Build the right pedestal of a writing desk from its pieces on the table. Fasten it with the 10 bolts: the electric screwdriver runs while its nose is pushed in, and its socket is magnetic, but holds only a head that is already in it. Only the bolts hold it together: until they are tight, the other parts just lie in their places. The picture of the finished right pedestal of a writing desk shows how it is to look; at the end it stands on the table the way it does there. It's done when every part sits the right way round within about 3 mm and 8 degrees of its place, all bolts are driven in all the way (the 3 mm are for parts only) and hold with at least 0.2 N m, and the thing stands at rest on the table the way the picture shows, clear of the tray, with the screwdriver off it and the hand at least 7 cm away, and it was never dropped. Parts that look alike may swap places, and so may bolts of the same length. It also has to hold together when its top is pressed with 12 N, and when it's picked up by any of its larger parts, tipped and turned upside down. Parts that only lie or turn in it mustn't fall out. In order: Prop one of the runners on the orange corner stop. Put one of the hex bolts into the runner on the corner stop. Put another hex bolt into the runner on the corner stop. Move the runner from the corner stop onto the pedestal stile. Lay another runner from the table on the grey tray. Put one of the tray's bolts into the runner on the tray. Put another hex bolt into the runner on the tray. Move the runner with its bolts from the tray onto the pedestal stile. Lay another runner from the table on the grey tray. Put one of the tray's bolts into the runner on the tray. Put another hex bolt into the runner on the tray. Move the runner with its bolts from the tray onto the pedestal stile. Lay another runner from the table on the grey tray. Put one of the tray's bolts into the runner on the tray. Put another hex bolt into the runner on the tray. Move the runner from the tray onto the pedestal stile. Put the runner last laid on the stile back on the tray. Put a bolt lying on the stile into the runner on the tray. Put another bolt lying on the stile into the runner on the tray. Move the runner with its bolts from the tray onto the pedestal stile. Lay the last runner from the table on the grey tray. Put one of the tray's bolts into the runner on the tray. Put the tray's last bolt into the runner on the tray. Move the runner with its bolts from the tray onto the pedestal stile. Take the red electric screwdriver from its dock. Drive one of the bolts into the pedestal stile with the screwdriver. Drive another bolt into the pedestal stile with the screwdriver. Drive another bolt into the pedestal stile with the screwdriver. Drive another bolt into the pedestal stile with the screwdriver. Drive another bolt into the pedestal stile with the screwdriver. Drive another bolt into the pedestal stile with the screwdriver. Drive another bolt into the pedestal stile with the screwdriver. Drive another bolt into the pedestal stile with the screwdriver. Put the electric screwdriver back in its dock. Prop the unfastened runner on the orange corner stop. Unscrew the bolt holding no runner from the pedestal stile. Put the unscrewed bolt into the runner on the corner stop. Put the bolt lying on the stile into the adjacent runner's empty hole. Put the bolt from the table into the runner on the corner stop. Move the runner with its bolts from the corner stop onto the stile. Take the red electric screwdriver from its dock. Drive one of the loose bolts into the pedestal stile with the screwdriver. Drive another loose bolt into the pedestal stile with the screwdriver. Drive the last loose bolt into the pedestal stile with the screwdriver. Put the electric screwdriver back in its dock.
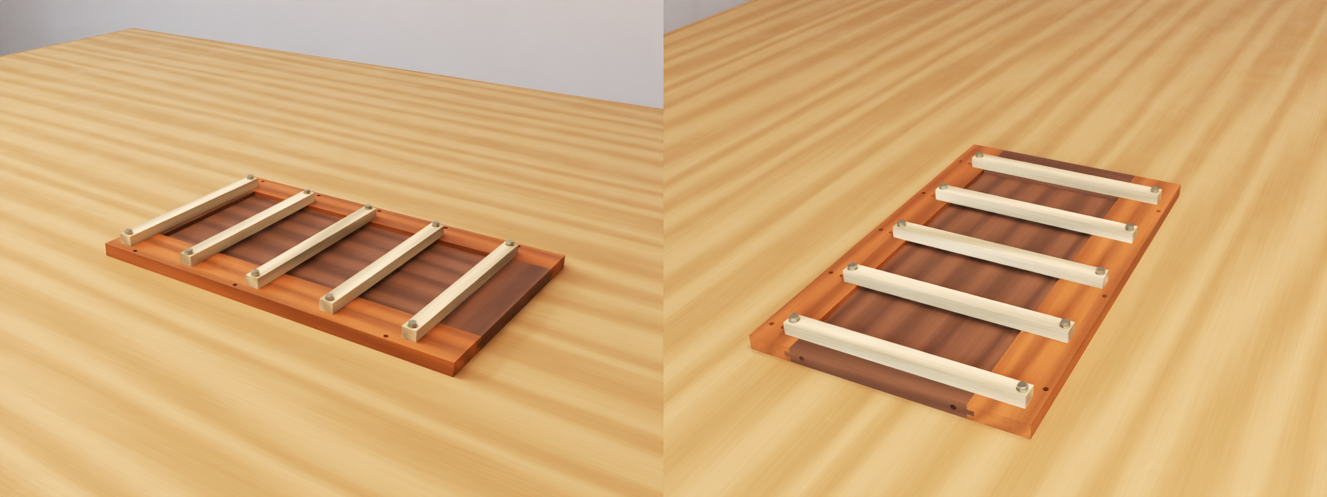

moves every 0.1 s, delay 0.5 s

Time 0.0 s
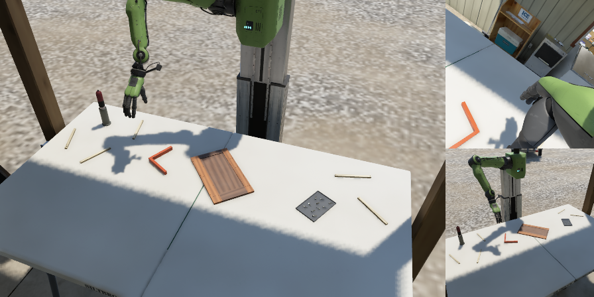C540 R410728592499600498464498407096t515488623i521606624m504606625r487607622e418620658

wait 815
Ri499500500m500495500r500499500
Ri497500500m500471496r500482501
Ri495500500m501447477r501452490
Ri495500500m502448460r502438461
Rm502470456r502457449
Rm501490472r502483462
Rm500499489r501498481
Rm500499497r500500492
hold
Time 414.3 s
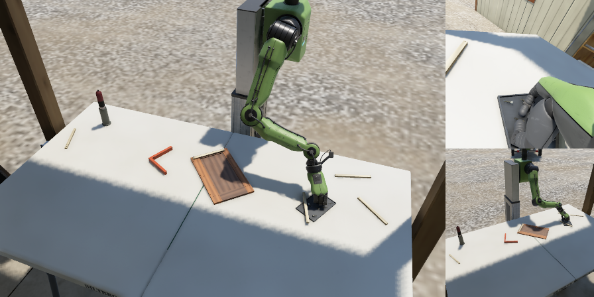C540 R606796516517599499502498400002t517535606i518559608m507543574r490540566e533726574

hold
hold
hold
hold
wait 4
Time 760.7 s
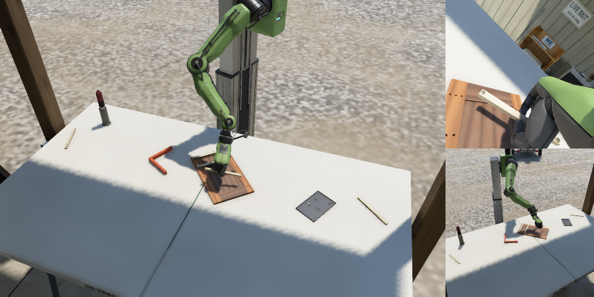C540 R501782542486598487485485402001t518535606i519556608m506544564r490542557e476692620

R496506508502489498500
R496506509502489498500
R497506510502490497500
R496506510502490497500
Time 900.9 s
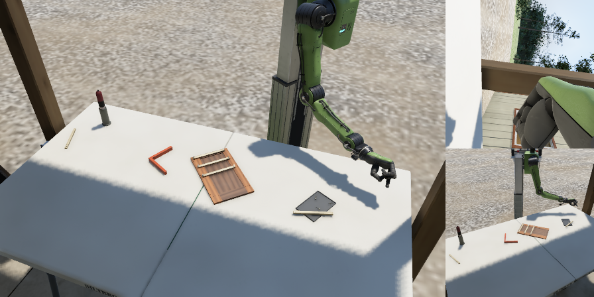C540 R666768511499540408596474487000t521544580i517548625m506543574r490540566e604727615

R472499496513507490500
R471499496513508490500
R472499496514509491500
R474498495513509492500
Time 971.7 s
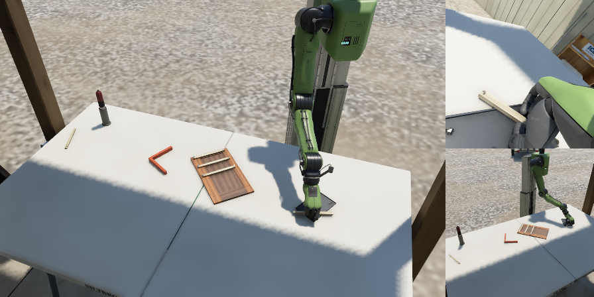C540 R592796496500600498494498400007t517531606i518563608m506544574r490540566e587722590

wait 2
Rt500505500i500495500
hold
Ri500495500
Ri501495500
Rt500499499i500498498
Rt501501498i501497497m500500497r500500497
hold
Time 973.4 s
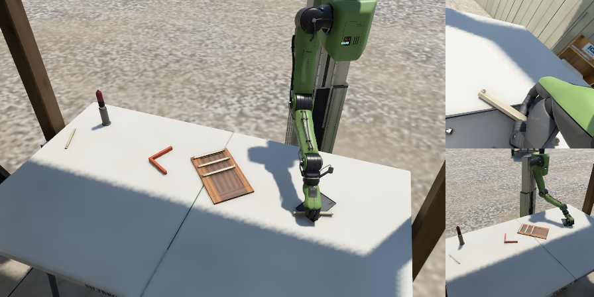C540 R592796496500600498494498400001t518535606i519557607m506544570r490540562e587722590

R501494501
R500489501
R499485500
R500484500
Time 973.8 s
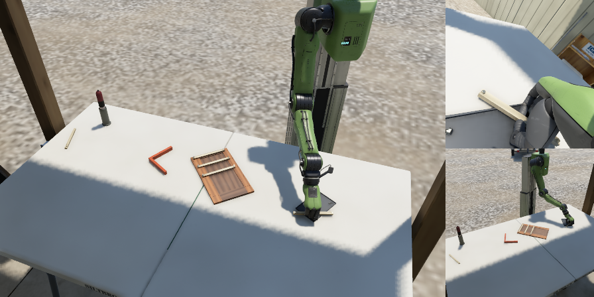C540 R592796496500600498494498400000t518535606i518557608m507544566r490541558e587722590

R501486500
R500490500
Rm500501500
hold
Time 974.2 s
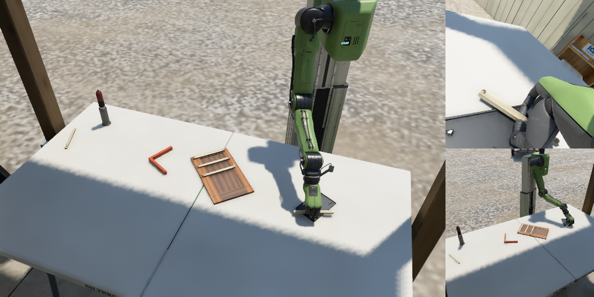C540 R592793496499600498494498400000t518535606i518557608m507544564r490542558e587723592

hold
hold
hold
hold
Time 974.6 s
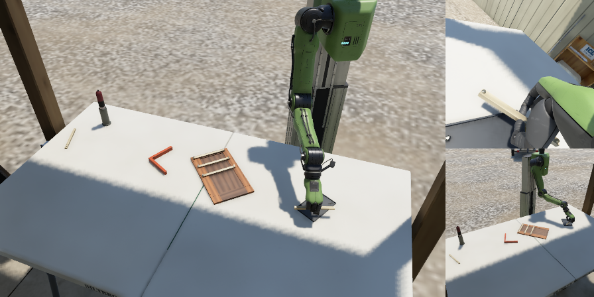C540 R592787496499600498494498400000t518535606i518557608m507544564r490542558e586723593

hold
hold
hold
hold
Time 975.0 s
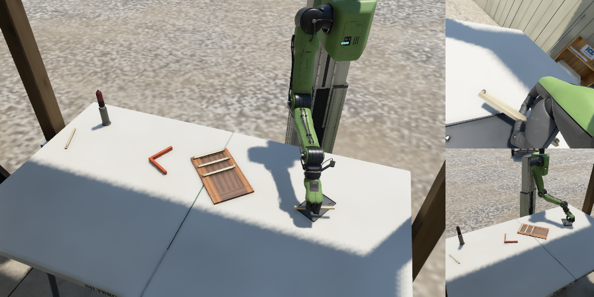C540 R592787496499600498494498400001t518535606i518557608m507545564r490542558e586723593

hold
hold
Ri501496498
hold
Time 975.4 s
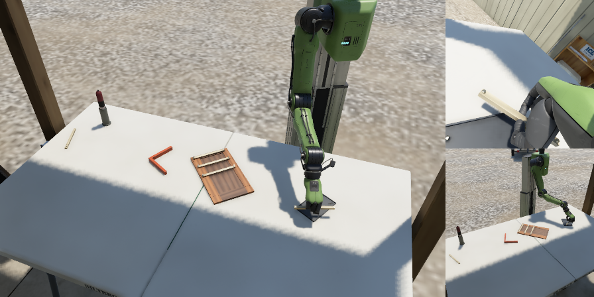C540 R592787496499600498494498400001t518535606i518557608m507545564r490542558e587723593

hold
hold
hold
hold
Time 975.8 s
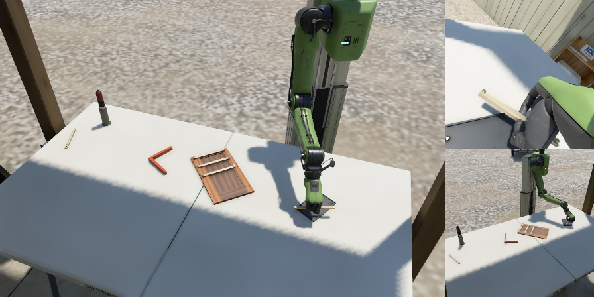C540 R592787496499600498494498400001t518535606i519557608m507545564r490542558e587723593

hold
hold
hold
hold
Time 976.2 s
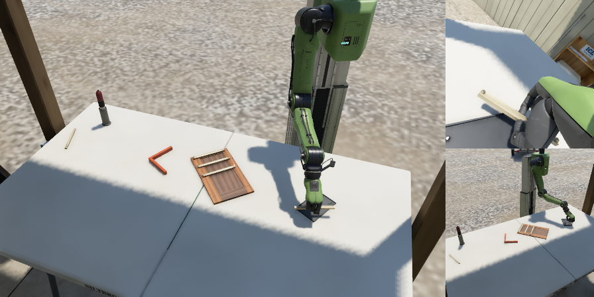C540 R592787496499600498494498400001t518535606i519556608m507545564r490542558e587723593

hold
hold
hold
hold
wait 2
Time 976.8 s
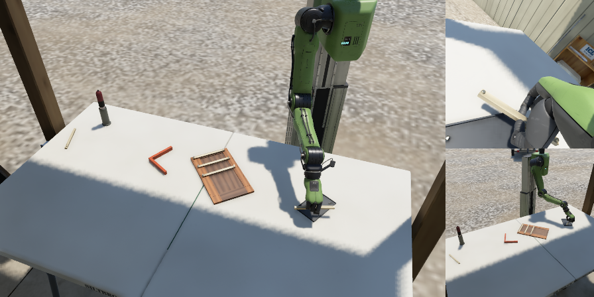C540 R592787496499600498494498400001t518535606i519556608m507545564r490542558e587723593

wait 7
Rt501503499
hold
hold
R499499501
R496496502499501500500
R493494504498501500500
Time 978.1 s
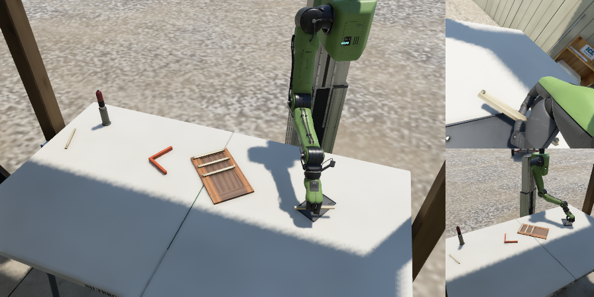C540 R592787496499600498494498400001t518535606i519556608m507545564r490542558e587723593

R489491507497502500500
R485490509496503500500
R480490510494503501500
R478491513493504501500
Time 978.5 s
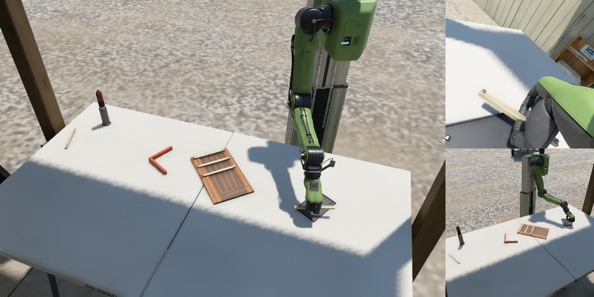C540 R591787496499600497494497400001t518535606i519556608m507545564r490542558e586724594

R476492515493504500500
R475493516493503501500
R474494516493503501500
R473495517493503501500
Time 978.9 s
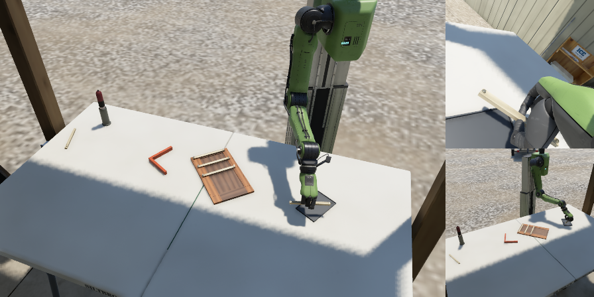C540 R585783499498600491490490401001t518535606i519556608m507545564r490542558e581726601

R473496517494502501500
R473497516495502501500
R472497515495501501500
R473498516496501501500
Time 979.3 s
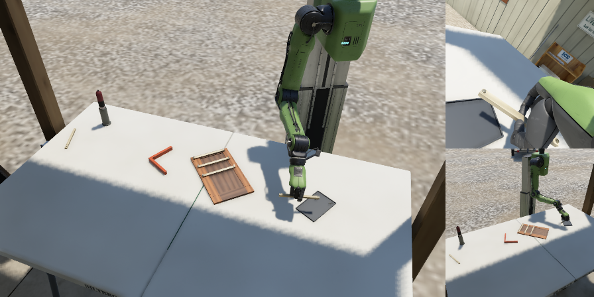C540 R574779506496598480485480403001t518535606i519556608m507545564r490542558e572727612

R473499517497501501500
R473499517498500501500
R473500517499500501500
R474500516499500501500
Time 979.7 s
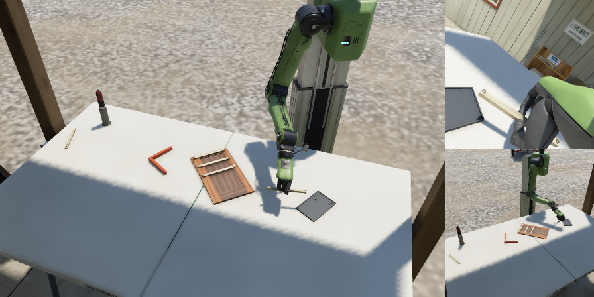C540 R562777513495596472482471406001t518535606i519556608m507545564r490542558e561725622

R475500516
R474500516500500501500
R473500516501501501500
R473500516
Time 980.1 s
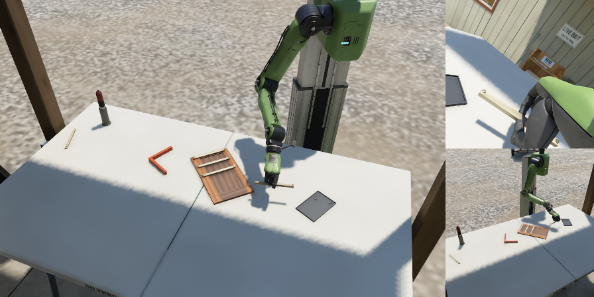C540 R550777520493595469482468407001t518535606i519556608m507545564r490542558e551720629

R473500515501500501500
R473500515502500501500
R474500516502501500500
R474499516502501500500
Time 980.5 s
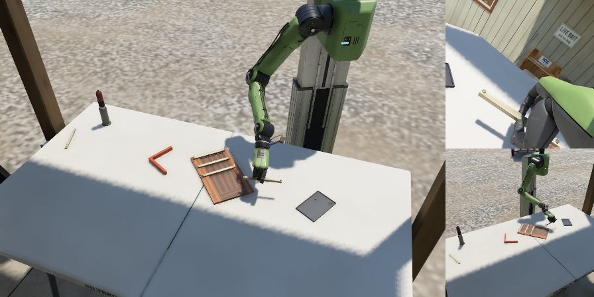C540 R539777527492595469482468407001t518535606i519556608m507545564r490542558e541713634

R474499516503501500500
R474499516503502500500
R475500516503502500500
R475500516503502500500
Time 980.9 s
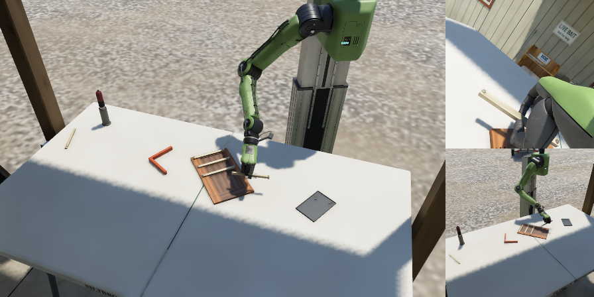C540 R527777534491595471482469407001t518535606i519556608m507545564r490542558e532705637

R476500516503502500500
R478499515503503500500
R481499513503503499500
R485499511502502499500
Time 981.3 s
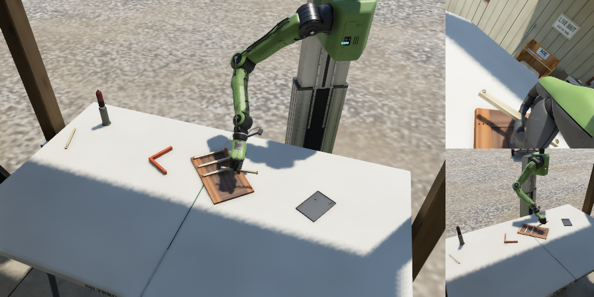C540 R516777541491596475480474406001t518535606i519556608m507545564r490542558e525697639

R488500509502502500500
R492500506
hold
hold
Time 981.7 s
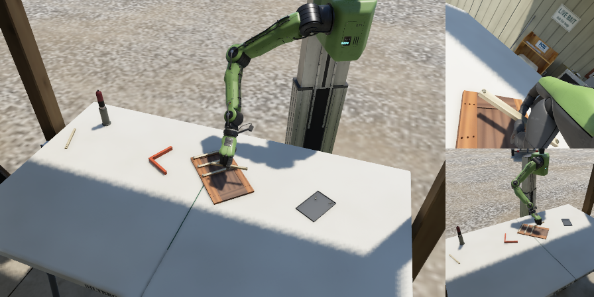C540 R506777548491597480476478405001t518535606i519556608m507545564r490542558e520690639

hold
R501500500500500500500
hold
hold
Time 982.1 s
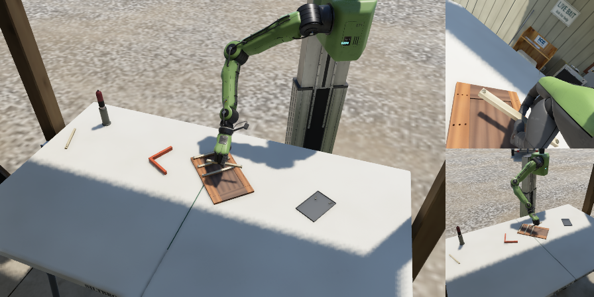C540 R502777551491598482474480405001t518535606i519556608m507545564r490542558e518687639

B500500501
R501499499 B500500502
R502499499 B500500503
R502499498 B500500504
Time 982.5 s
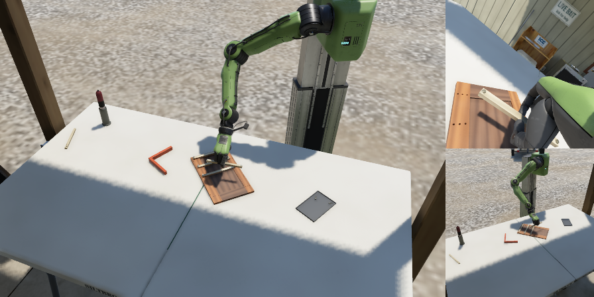C540 R502777551491598482474480405001t518535606i519556608m507545564r490542558e518687639

R502500498500499500500t500503499 B500500506
R502500498 B500500507
R502499499 B500500507
R502499499500500500500 B500500507
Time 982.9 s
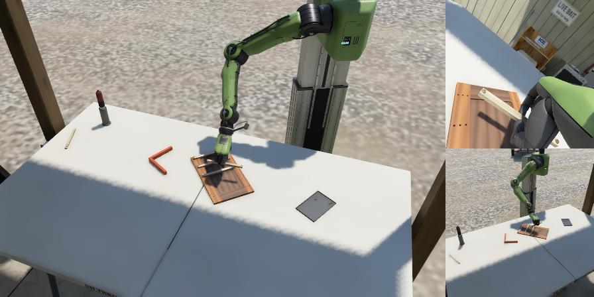C540 R503777550491598482475480405001t518535606i519556608m507545564r490542558e518687638

R501500499 B500500508
R501500499 B500500510
R502499498500499500500 B500500511
B500500511
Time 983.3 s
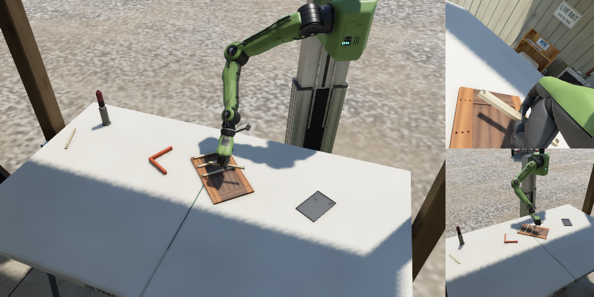C540 R506776547491598481477479405001t518535606i519556608m507545564r490542558e519687636

R502500499 B500500512
R502500499500500500500 B500500513
R502499498 B500500514
R501499498500499500500 B500500514
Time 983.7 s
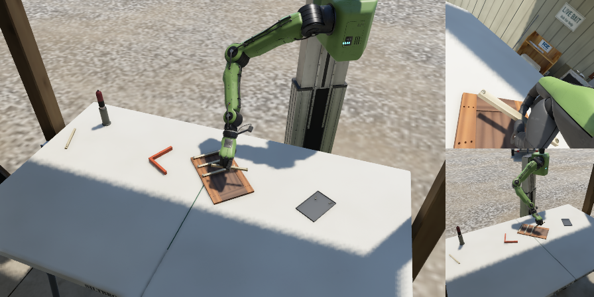C540 R509776543492598480480479404001t518535606i519556608m507545564r490542558e519688633

R501500499 B500500515
R502500499 B500500516
R502500499500500500500 B500500517
R502500499 B500500518
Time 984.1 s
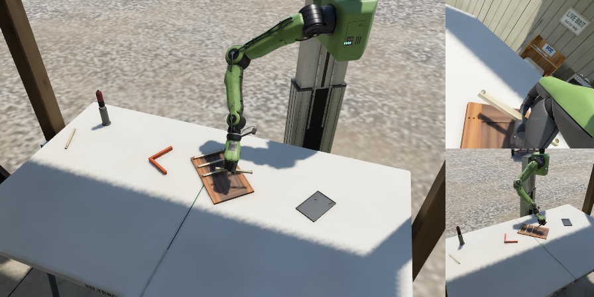C540 R514776537492598480484479404001t518535606i519556608m507545564r490542558e520688628

R502500499 B500500518
R502499499 B500500519
R501499499500499500500 B500500520
R501500499 B500500520
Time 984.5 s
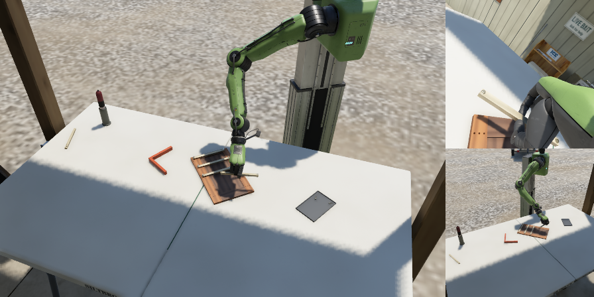C540 R520776531493598479490478403001t518535606i519556608m507545564r490542558e521689623

B500500520
R501500500500500500500 B500500521
R502500500 B500500522
R502499499 B500500522
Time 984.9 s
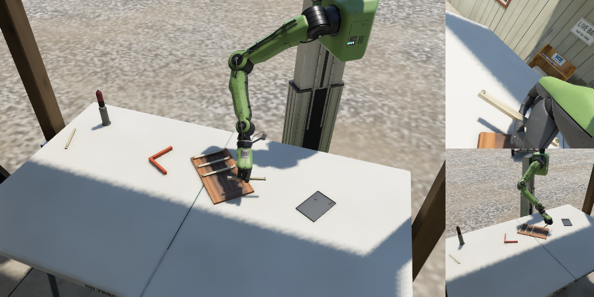C540 R528776525495597478496478403001t518535606i519556608m507545564r490542558e523689617

B500500523
R501500499 B500500523
B500500524
R501500500 B500500524
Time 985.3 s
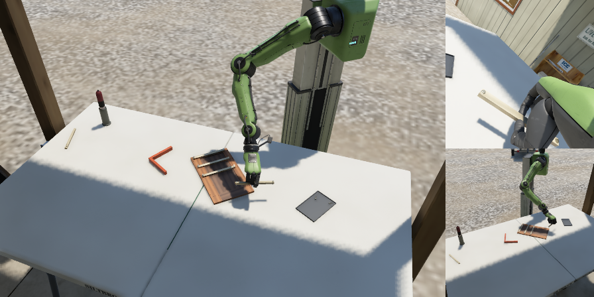C540 R536776518496597478502478403001t518535606i519556608m507545564r490542558e526689610

R501499500500499500500 B500500524
B500500524
B499500524
R501500500t501503499 B499500525
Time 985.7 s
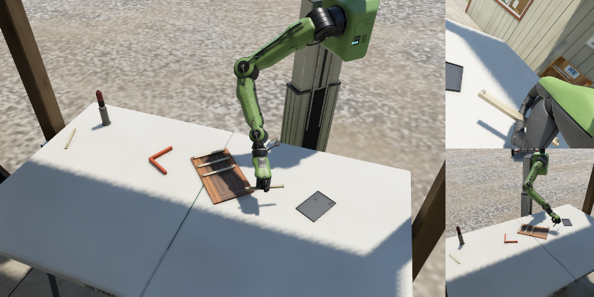C540 R546776511498597477509477403001t518535606i519556608m507545564r490542558e529690602

B500500525
B500500525
B500500525
R501500500 B500500525
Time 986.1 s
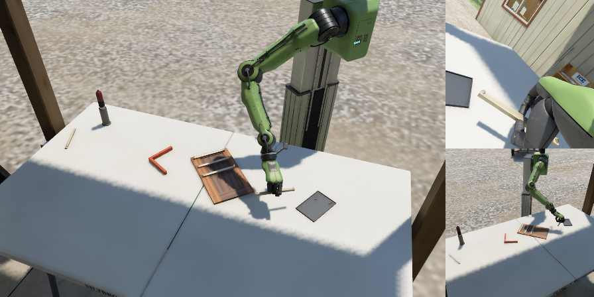C540 R556776505499597477517477404001t518535606i519556608m507545564r490542558e532689595

B500500525
B500500525
B500500526
B500500525
